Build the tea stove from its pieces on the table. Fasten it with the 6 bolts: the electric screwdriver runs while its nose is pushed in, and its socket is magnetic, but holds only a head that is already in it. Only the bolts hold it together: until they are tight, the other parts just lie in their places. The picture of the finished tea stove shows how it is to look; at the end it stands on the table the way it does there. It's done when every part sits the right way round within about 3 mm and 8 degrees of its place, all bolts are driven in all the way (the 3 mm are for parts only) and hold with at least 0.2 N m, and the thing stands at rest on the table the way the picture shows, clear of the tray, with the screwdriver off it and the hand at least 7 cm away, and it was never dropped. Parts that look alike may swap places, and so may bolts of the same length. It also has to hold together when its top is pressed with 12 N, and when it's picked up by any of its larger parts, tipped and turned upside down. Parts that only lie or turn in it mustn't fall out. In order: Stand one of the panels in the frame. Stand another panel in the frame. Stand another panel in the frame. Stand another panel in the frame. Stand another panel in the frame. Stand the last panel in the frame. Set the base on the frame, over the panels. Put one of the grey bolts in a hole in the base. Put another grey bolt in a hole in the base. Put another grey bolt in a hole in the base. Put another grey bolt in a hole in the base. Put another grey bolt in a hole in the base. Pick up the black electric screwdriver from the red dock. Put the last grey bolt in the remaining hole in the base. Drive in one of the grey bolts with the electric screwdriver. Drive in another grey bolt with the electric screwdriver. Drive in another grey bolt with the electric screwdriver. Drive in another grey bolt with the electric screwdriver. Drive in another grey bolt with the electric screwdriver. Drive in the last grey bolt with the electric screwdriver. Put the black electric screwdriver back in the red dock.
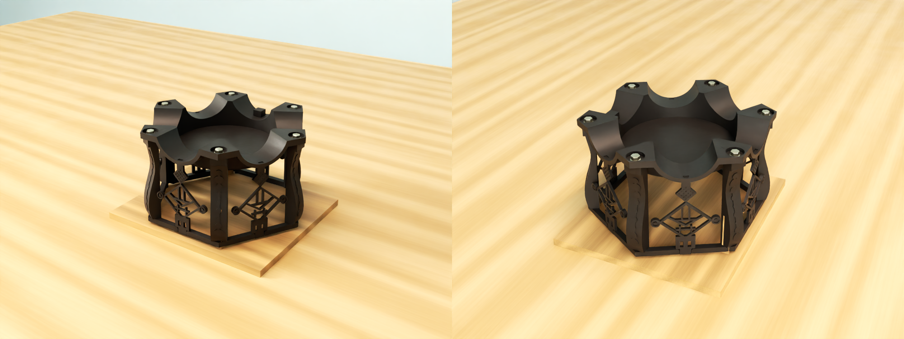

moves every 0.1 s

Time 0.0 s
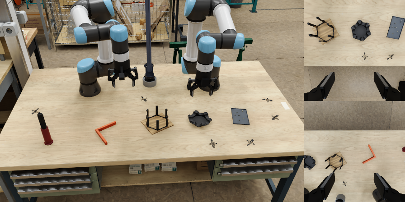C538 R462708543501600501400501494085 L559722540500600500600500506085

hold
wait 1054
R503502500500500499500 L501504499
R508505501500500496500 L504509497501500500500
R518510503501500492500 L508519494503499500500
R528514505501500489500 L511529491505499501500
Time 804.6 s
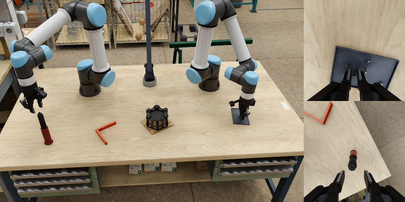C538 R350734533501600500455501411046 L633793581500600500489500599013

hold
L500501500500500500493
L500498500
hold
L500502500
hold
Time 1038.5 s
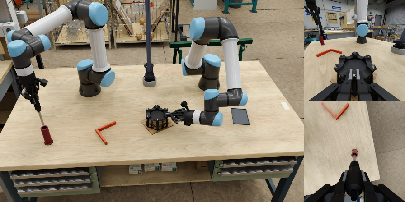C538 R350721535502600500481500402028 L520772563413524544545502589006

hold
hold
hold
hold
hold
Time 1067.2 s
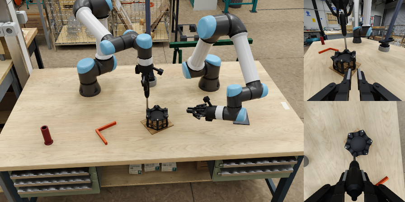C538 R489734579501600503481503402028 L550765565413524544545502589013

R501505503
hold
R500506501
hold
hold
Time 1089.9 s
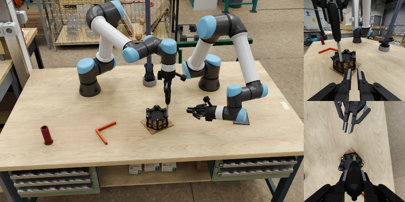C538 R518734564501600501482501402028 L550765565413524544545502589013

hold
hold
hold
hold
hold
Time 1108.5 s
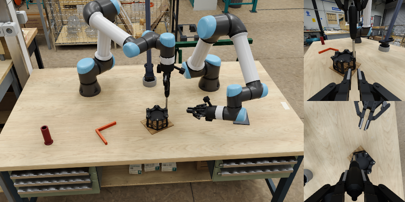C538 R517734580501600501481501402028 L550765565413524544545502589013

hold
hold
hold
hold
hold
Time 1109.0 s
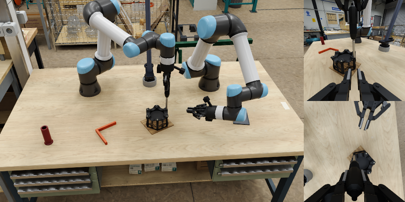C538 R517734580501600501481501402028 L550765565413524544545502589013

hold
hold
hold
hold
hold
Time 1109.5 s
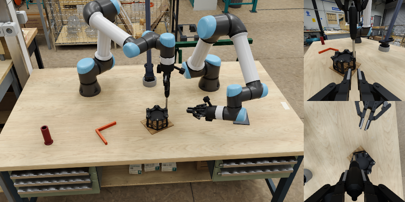C538 R517735580501600501482501402028 L550765565413524544545502589013

hold
hold
hold
hold
hold
hold
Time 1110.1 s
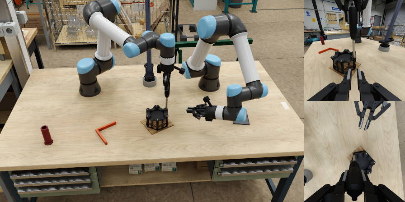C538 R517735580501600501481501402028 L550765565413524544545502589013

hold
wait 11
R500503500
R500498500
R500492500
R499487500
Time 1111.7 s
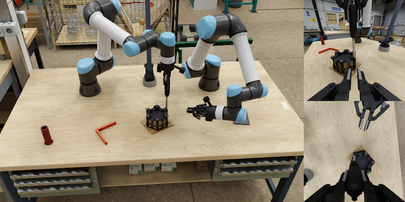C538 R517732580501600501481501402028 L550765565413524544545502589013

R493485504
R483489511
R477497514
R478500514499500500500
R483501511
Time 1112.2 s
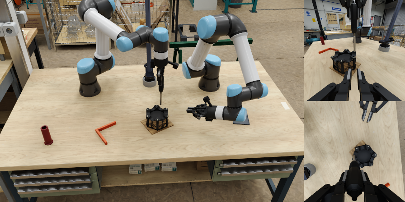C538 R508729586501600500481501402028 L550765565413524544545502589013

R489499507
R494499503
R498499501
hold
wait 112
R499500500
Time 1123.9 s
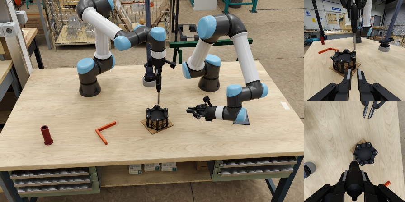C538 R506729587501600501481501402028 L550765565413524544545502589013

R497501501
R496502501
R496502500
R496502500
R496502501
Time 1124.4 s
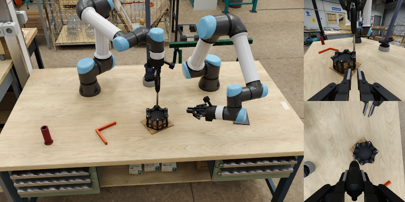C538 R504731587501600501481501402028 L550765565413524544545502589013

R498503501
R500503501
R500502501
R500501500
R500502500
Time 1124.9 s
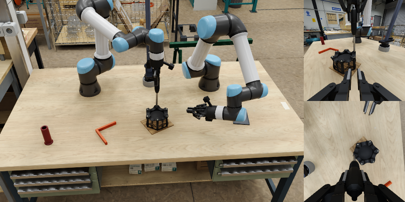C538 R503732588501600501481501402028 L550765565413524544545502589013

R500503500
R499504500
R499505500
R500505500
R500505501500500500500
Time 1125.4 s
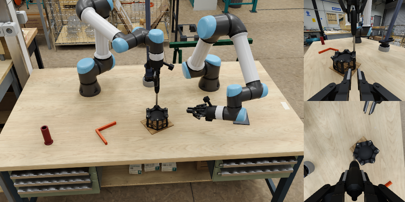C538 R503733588500600501481501402028 L550765565413524544545502589013

R500505501
hold
R500504500
R500504500
R500505500
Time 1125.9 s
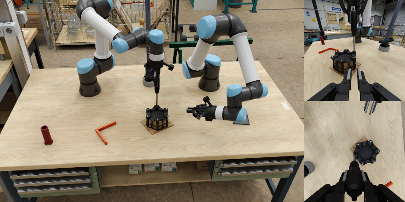C538 R503733588501600501481501402028 L550765565413524544545502589013

R500505500
R500505500
R500505500
R500505500
R500505500
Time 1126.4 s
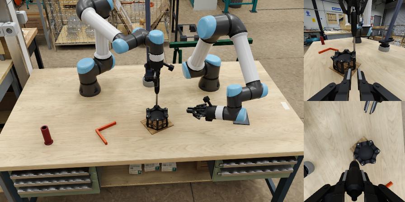C538 R503734588501600501481501402028 L550765565413524544545502589013

R499506500
hold
hold
R500507500
hold
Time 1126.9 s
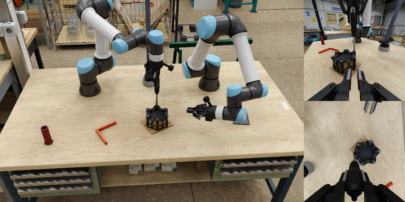C538 R503734588501600501481501402028 L550765565413524544545502589013

hold
hold
hold
hold
hold
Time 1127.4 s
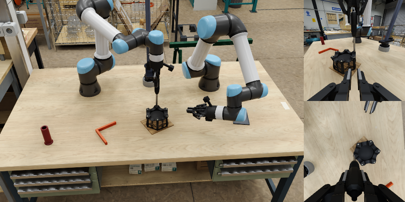C538 R503734588501600501481501402028 L550765565413524544545502589013

hold
hold
hold
hold
hold
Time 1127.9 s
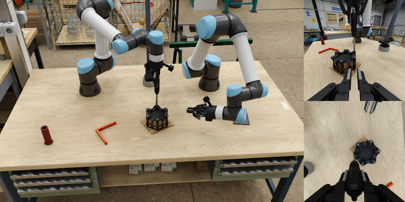C538 R503735588501600501481501402028 L550765565413524544545502589013

hold
hold
hold
hold
hold
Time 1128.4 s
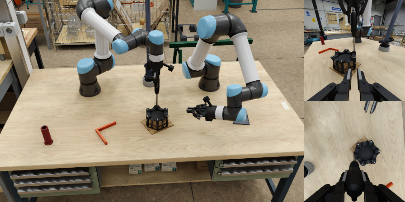C538 R503735588501600501481501402028 L550765565413524544545502589013

hold
hold
hold
hold
hold
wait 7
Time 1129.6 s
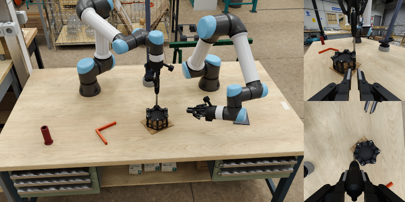C538 R503735588501600501481501402028 L550765565413524544545502589013

hold
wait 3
R499502500
R499499500
R499494500
R500489500
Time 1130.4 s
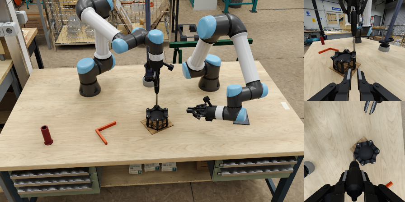C538 R503733588501600501481501402028 L550765565413524544545502589013

R497485494
R493486483
R490492475
R489498471
R488501469
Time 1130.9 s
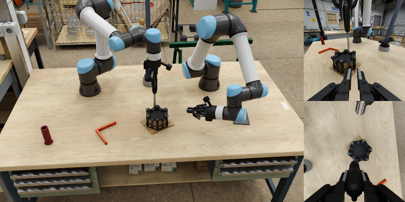C538 R499728579501600501481501402028 L550765565413524544545502589013

R487501468
R488500472
R490501476
R492500482
R494500488
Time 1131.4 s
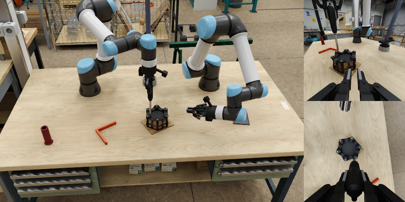C538 R493729564501600501481501402028 L550765565413524544545502589013

R497499494
R499500498
hold
hold
R500499500
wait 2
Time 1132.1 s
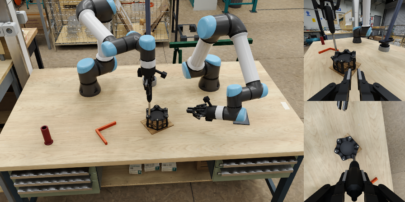C538 R492729563501600501481501402028 L550765565413524544545502589013

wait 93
R498500500
R496501501
R495501501
R496501501
R496502501
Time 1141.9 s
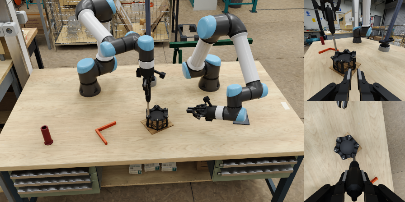C538 R491730563501600501481501402028 L550765565413524544545502589013

R496503501
R497503500
R499502500
R500502500
R501502500
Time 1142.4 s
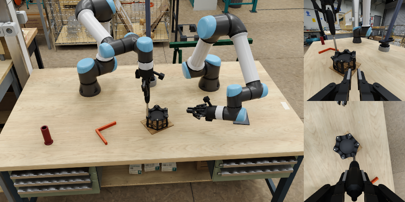C538 R489732563501600501481501402028 L550765565413524544545502589013

hold
R500501500
R500502500
R500503500
R500504500
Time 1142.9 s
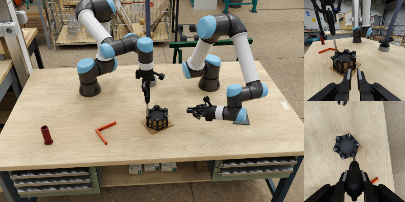C538 R490732563501600501481501402028 L550765565413524544545502589013

R500505500
hold
R499505500
hold
R499505500
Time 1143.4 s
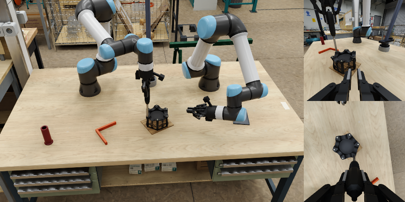C538 R489733563501600501481501402028 L550765565413524544545502589013

hold
R500505500
hold
R500505500
hold
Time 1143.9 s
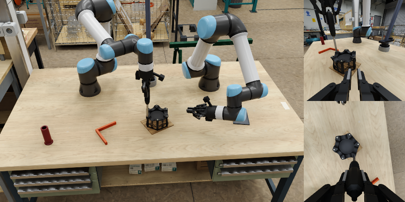C538 R490734563501600501481501402028 L550765565413524544545502589013

R499506500
hold
hold
R500506500
hold
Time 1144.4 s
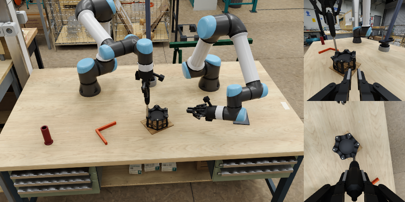C538 R489734563501600501481501402028 L550765565413524544545502589013

hold
hold
hold
hold
hold
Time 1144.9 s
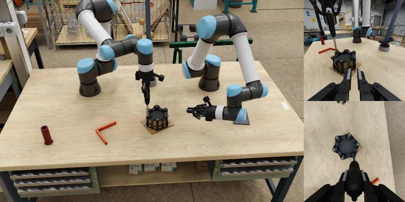C538 R489734563501600501481501402028 L550765565413524544545502589013

hold
hold
hold
hold
hold
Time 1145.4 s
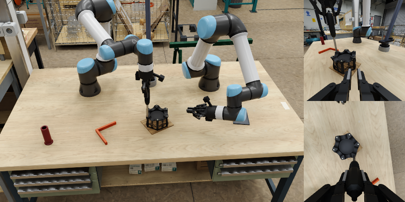C538 R489734563501600501481501402028 L550765565413524544545502589013

hold
hold
hold
hold
hold
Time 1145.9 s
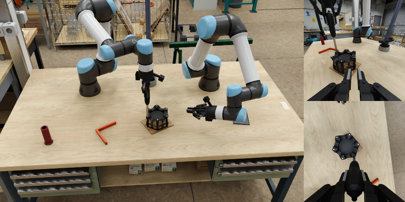C538 R489735563501600501481501402028 L550765565413524544545502589013

hold
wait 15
R499502500
R499499500
R500494499500500500500
R500490499
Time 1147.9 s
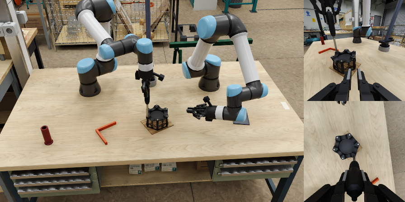C538 R489734563501600501481501402028 L550765565413524544545502589013

R505486497
R514487494
R522492490
R527498487
R527501487
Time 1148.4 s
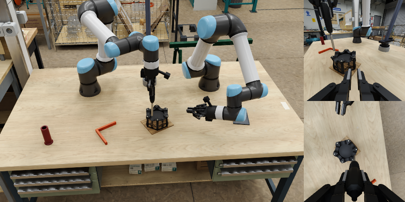C538 R496728560501600501481501402028 L550765565413524544545502589013

R524502489
R518501492
R512500495
R506500497
hold
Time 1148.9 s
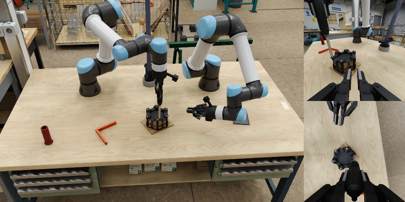C538 R507729555501600501481501402028 L550765565413524544545502589013

hold
R500499500
hold
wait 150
R498500500
R496501501
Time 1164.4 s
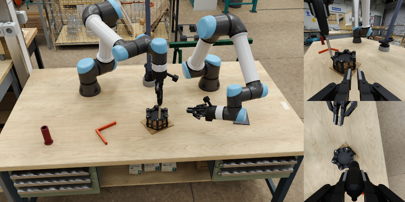C538 R507729555501600501481501402028 L550765565413524544545502589013

R495501501
R496502501
R496503501
R497503501
R498502500
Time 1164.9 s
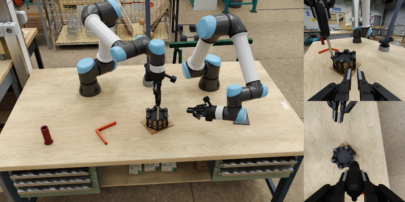C538 R504731555501600501481501402028 L550765565413524544545502589013

R499502500
R500502500
R500502500
R500502500
R500503500
R500504500
